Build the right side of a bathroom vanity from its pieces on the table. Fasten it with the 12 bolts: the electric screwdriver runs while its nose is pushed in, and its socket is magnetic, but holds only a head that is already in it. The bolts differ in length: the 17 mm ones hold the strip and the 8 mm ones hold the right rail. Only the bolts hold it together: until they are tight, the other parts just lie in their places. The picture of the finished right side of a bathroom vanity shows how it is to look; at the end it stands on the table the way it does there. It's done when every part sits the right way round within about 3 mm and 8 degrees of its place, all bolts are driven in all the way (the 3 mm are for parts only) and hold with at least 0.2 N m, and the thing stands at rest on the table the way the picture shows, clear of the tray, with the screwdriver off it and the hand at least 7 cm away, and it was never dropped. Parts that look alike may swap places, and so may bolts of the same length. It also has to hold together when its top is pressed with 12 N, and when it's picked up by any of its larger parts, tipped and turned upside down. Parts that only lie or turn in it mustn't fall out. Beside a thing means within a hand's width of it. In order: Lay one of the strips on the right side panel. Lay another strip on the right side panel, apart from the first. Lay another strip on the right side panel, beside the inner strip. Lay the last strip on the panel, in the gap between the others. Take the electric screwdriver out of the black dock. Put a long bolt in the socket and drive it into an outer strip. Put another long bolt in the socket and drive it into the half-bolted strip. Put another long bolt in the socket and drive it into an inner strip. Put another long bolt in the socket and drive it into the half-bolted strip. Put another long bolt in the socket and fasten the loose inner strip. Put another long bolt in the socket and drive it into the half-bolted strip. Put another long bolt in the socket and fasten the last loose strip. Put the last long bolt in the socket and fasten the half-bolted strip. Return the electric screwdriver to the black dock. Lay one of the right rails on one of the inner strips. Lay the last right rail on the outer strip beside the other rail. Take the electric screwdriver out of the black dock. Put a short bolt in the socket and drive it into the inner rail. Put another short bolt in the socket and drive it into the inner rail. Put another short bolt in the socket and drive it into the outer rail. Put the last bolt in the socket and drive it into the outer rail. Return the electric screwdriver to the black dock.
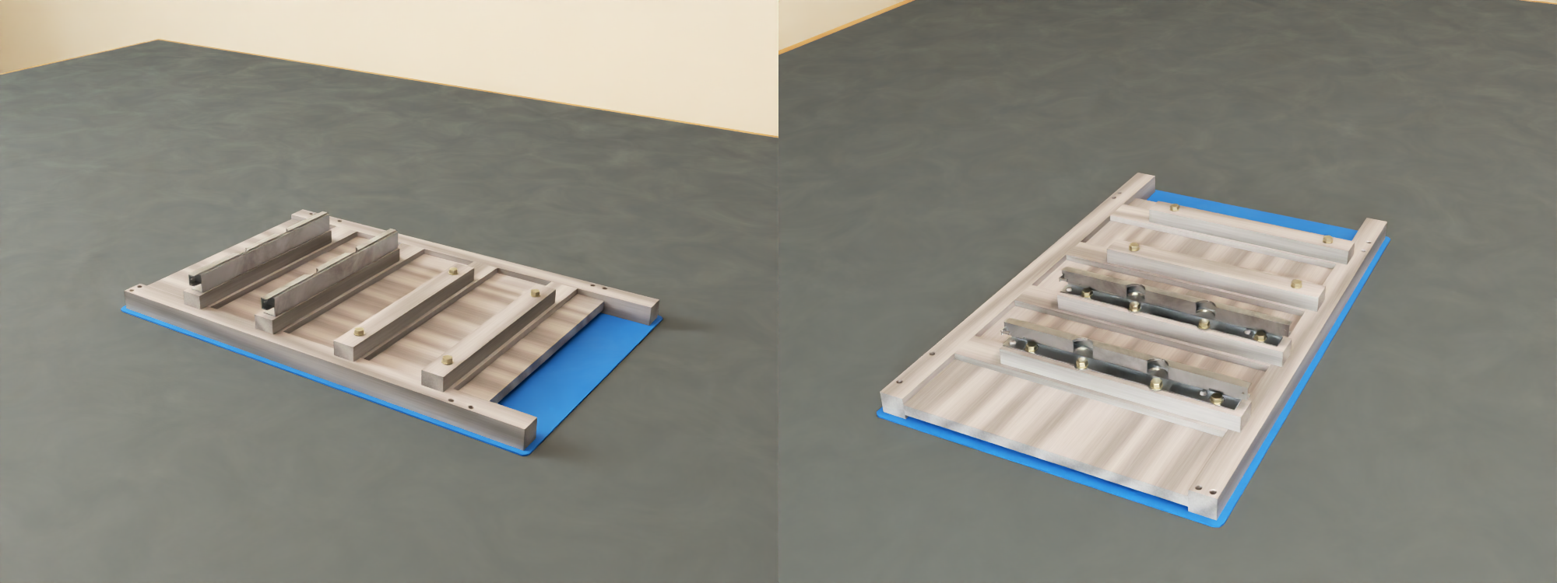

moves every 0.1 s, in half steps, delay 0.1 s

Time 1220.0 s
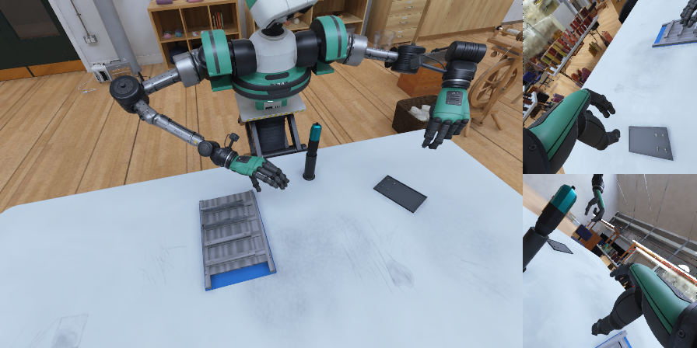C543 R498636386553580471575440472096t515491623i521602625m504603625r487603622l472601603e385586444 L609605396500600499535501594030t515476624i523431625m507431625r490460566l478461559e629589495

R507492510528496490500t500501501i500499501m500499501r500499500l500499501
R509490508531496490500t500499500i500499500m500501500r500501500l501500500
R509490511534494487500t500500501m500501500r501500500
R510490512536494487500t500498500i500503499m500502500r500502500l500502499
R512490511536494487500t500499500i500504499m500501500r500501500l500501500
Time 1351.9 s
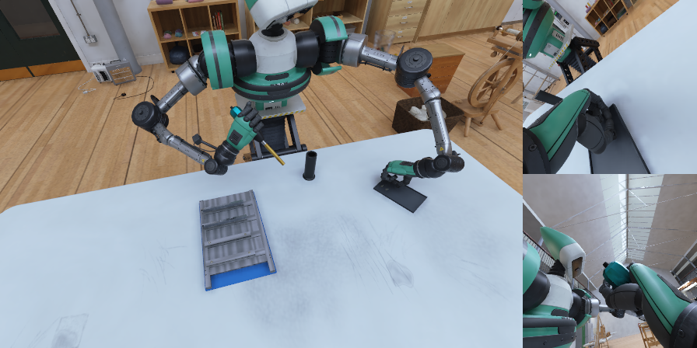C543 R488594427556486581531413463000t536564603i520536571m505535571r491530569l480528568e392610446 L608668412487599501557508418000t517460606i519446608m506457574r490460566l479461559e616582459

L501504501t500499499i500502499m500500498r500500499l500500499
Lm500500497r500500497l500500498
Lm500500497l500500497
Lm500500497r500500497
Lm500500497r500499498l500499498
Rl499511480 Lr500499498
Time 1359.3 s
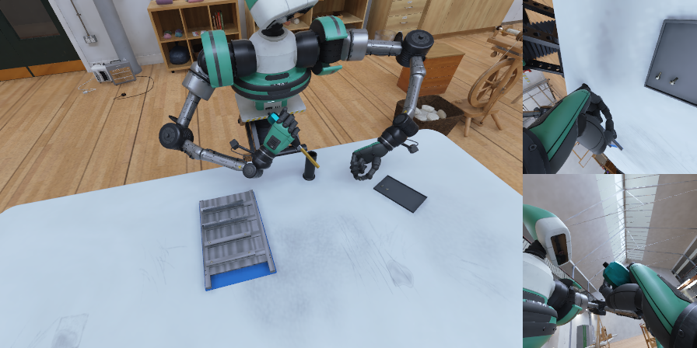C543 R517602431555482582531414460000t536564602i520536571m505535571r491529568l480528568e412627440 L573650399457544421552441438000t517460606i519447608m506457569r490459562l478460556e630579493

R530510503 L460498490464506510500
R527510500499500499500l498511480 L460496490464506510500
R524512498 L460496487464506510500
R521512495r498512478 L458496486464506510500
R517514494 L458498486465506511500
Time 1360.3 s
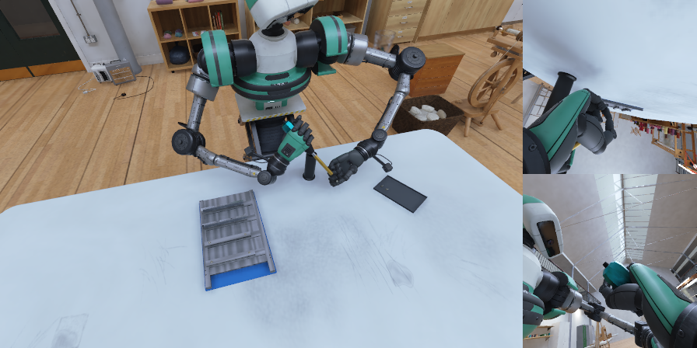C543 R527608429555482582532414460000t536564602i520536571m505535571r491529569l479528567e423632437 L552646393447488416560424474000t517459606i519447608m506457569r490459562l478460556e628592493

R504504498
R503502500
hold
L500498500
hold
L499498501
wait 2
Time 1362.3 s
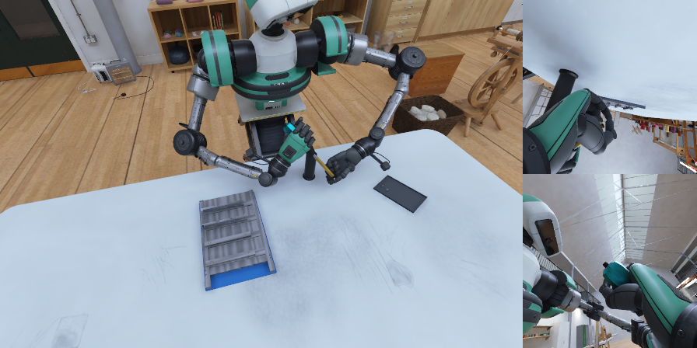C543 R528609428555482582532414460000t536563604i520536571m505535571r491530569l480528568e425632437 L550644394446487417559424474000t517460606i519447608m506457569r490459562l478460556e628592493

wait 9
Rr499512478
Rt497510495
hold
hold
hold
hold
hold
Rt497511493
hold
hold
hold
Rr498512478 Lt500498500i500502499
Rt498511492 Lt501496498i501505497m500499499r500500499l501500499
Lt501495498i501506497m500500497r500500497l500499498
Li501506496
Lm500500497l500500498
Lt501495497m500500497r500499497l500499498
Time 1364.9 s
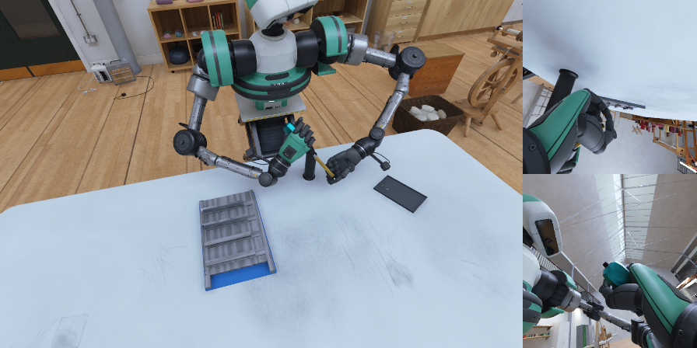C543 R528609428555482582532414460000t536564602i520536571m505535571r491529569l480528567e425632437 L550644394446487417559424474000t518460606i519447608m507457567r490459560l478459555e628592493

L500498500500500503500
L500496503504498504500m500499498l500499498
Rl498511480 L499496504507498507500r500499498l500500498
Rt498510494 L499494507509498508500m500499499
L499494507509498508500m500499499
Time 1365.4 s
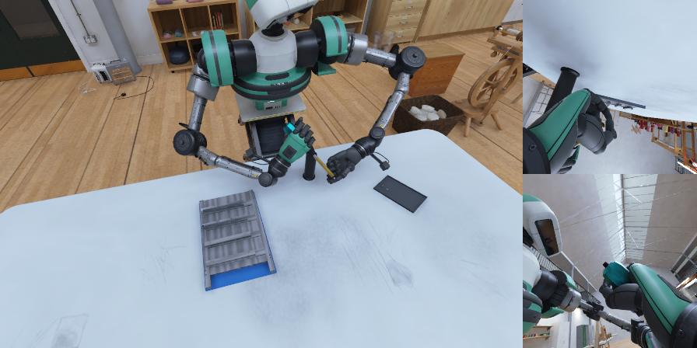C543 R528609428555482582532414460000t536564602i520536571m505535571r491529569l479528567e425632437 L550644394447488416562426472000t518460606i519447608m507456564r490458557l478458552e628592493

L499494507510498507500
L500496506509500505500
L499496504504500504500
Rl499511480 L497496503
L496494502
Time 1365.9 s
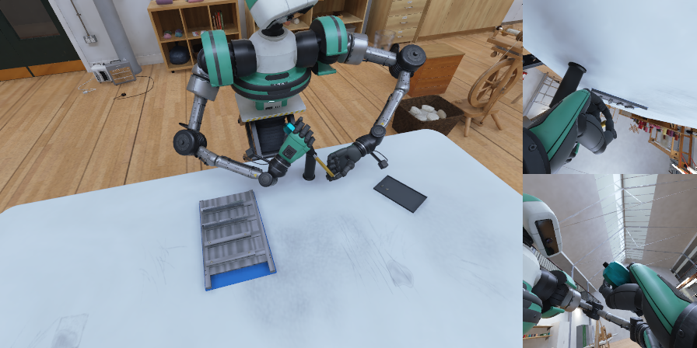C543 R528609428555482582532414460000t536564603i520536571m505535571r491529569l479528567e425632437 L550643396449491415566432468000t518460606i519447608m507455563r490457556l478458551e628591494

L496496499
Rr499512478 L494498500t500495498
hold
L496498502
hold
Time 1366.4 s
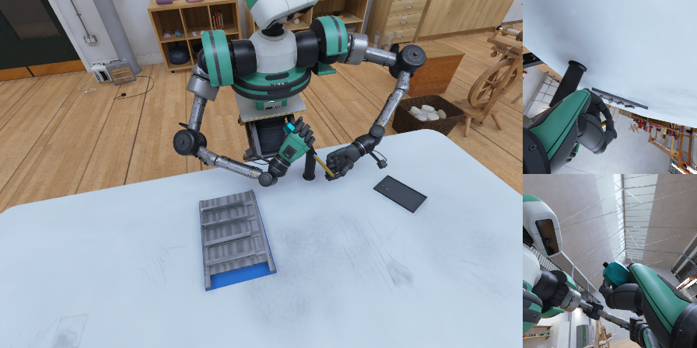C543 R528609428555482582531414460000t536564603i520536571m505535571r491530569l480528568e424632437 L549642396449491415566432468000t518460606i519447608m507455563r490457556l478458551e628591494

L497498500
L497498500503500497500
L497498500510498490500
L497496500515498484500
L499494501518498481500e503442470
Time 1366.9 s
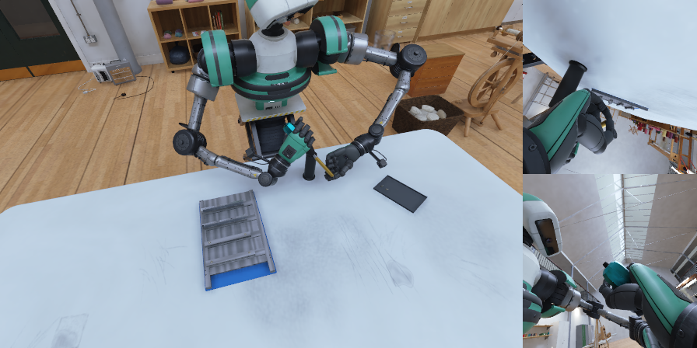C543 R528609428555482582532414460000t536564603i520536571m505535571r491530569l480528567e424632437 L549643395449495414564431466000t518460606i519447608m507455563r490457556l478458551e629589493

Ri501507481 L499496501519500479500
Rt497510494 L500496500522508479500
L501496499525516479500
Rr498512478 L503496500526522481500
L501498501526522481500
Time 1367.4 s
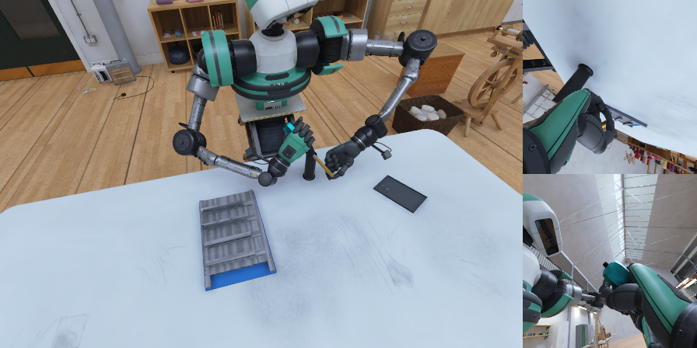C543 R528609428555482581532414460000t536564603i520536571m505535571r491530569l480528567e424632437 L548643396447515417552428454000t519460607i519447607m507455563r490457556l478458551e628575484

L500498500525522482500e486478457
Re501502501 L499498499525524482500
L499498499525524482500t499494497e480488451
Re504492501 L498490496525524482500
L500502500528522482500e471490446
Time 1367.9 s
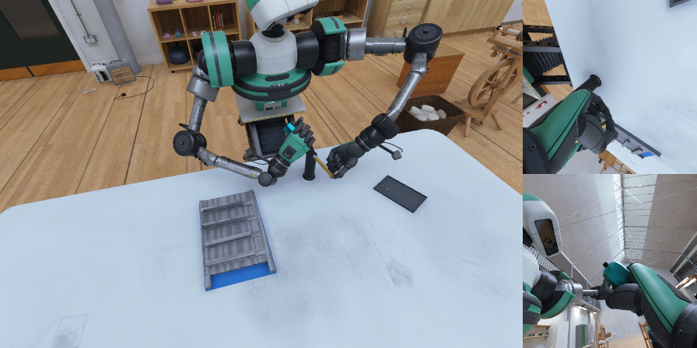C543 R528609428555482581532414460000t536564603i520536571m505535571r491529568l480528567e424633437 L548643396436544437526435429000t518460607i519448607m507455563r490457556l478458551e624568473

L500490494523524484500
L499500499525524482500
L500496497525524482500
Rt498510494 L499496499525524482500
L499498499522524482500i501506497
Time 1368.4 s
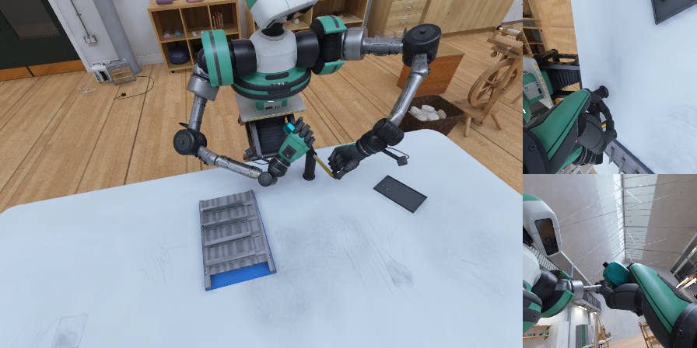C543 R528609428555482581532414460000t536564603i520536571m505535571r491529568l480528567e424632437 L549644397434566463500451413000t518459607i519447607m507455563r490457556l478458551e616565460

L497500497522524482500
R501498501500498500500 L496500499523524484500
L496500499523524484500t500494496
L497500497521522484500
R499496501i500507481 L497498497509514484500
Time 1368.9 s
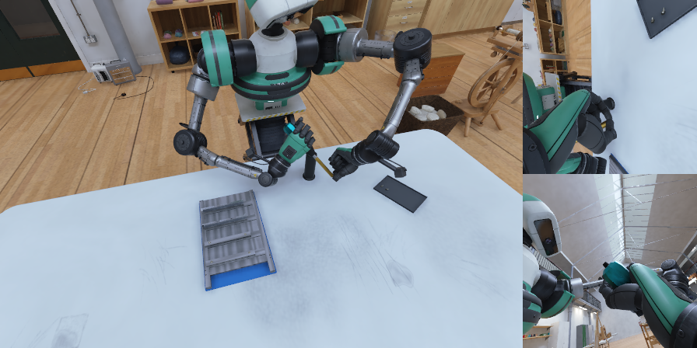C543 R528609428555482582532414459000t536564603i520536571m505535571r491529568l480528567e425632437 L549644398440580492474472407000t518460607i519447608m507455563r490457556l478458551e603564447

L499496499498506487500
Rl498511480 L503498500494502492500
L504500501496502496500
L503500500497500497500
Rr499512479
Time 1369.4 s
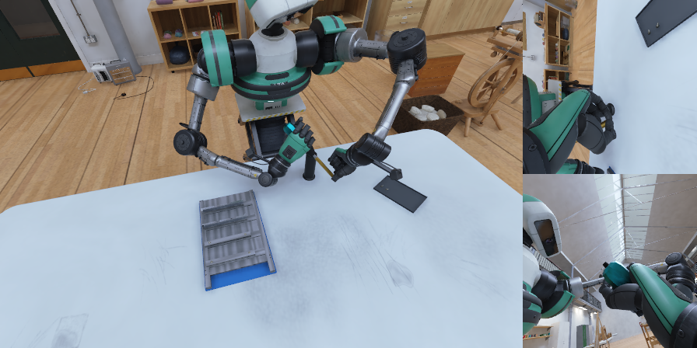C543 R528609428555482582532414459000t536564603i519536571m505535571r491529568l479528567e425632437 L549644398448585498465477409000t517459606i519447608m507455563r490457556l478458551e599563444

hold
R500498503t498510493i501507481
Rl499511480
hold
hold
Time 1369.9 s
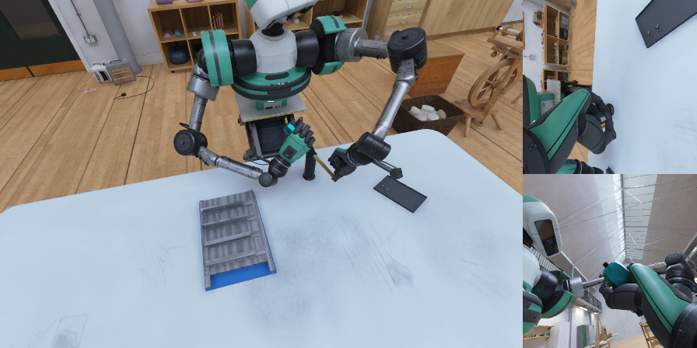C543 R528609428554482582532414460000t536564602i520536571m505535571r491530569l480528567e425633437 L549644398449586497466476409000t517459606i519447608m507455563r490457556l478458551e599563444

hold
hold
hold
hold
hold
Rt497510494
hold
hold
hold
hold
hold
hold
Rr498512479
hold
Rt498510494
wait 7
L499502501t501496498i501504498
Lt500499500i500501500
Lt500501500i500499500
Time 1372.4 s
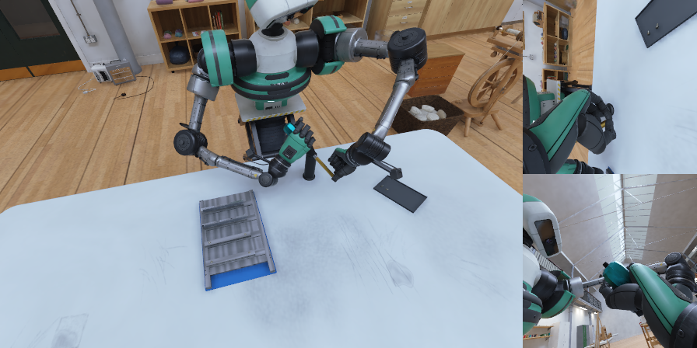C543 R528609428554482582532414460000t536564603i520536571m505535571r491529569l479528567e425632437 L549644398449586497466476409000t517459606i519447608m507455563r490457556l478458551e599563444

L500500500t500502500i500498500
Ri501507481 Lt500503500i500497500
Lt500503500i499497500
Lt500503500i499496500m500500501r500500501l500500501
Lm500501505r500500503l500502504
